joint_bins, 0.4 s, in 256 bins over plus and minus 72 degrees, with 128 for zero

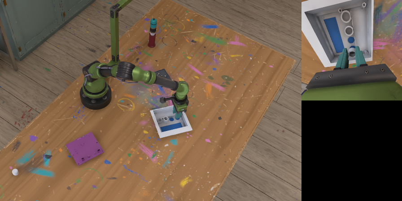R joints 16 45 48 96 -56 66 -24, 430 138 52, 0 0 -100, -78 62 0, 24. Camera 841 -889 1657, -29 51 -81, 83 56 6

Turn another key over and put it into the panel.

126 131 126 128 127 124 131 51
